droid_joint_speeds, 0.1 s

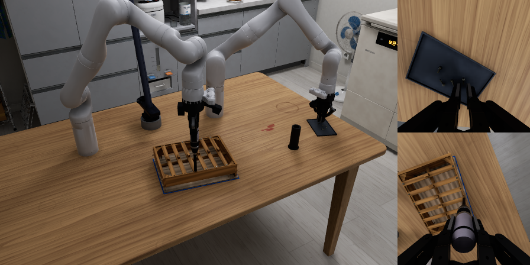R joints 43 34 15 72 -8 75 31, 500 -19 244, 0 1 -100, 87 -50 0, 31. L joints -62 49 -21 88 22 46 116, 403 732 38, 1 0 -100, -99 -11 -1, 10. Camera 1466 -515 955, -74 39 -55, 48 88 -1

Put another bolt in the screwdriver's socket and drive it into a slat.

[0.00, 0.00, 0.00, 0.00, 0.00, 0.00, 0.00, 0.75, 0.00, 0.00, 0.00, 0.00, 0.00, 0.00, 0.00, 0.88]
